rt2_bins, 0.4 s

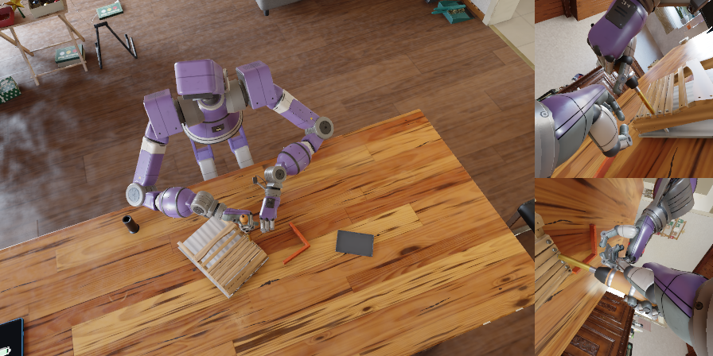R 557 -24 964, 92 15 -36, -18 98 -5, 0, tips 66 96 78, 21 32 75, 5 28 62, -11 28 52. L 499 41 866, 39 -22 -89, -77 45 -45, 2, tips 18 -34 106, 18 -60 108, 7 -43 74, -10 -40 66. Base. Camera 1224 -98 2397, -52 12 -84, 34 94 -7

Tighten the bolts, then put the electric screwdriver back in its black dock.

0 128 128 128 128 128 128 255 128 128 128 128 128 128 128 128 128 128 128 128 128 128 128 128 128 128 250 128 128 128 128 128 128 128 128 128 128 128 128 128 128 128
